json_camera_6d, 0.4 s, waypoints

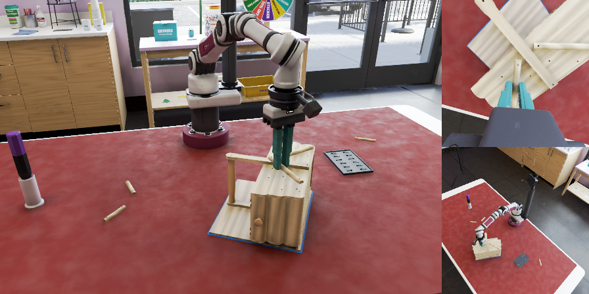R 134 34 800, 2 89 45, 91 -21 37, 11. Camera 570, -2 -89 -45
{"arm": {"position": [0.134, 0.034, 0.800], "rotation": [-0.420, -0.398, 0.816, 0.907, -0.208, 0.365], "gripper": 0.011}}

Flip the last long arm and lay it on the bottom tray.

{"arm": {"position": [0.136, 0.049, 0.805], "rotation": [-0.414, -0.402, 0.817, 0.910, -0.209, 0.358], "gripper": 0.000}}
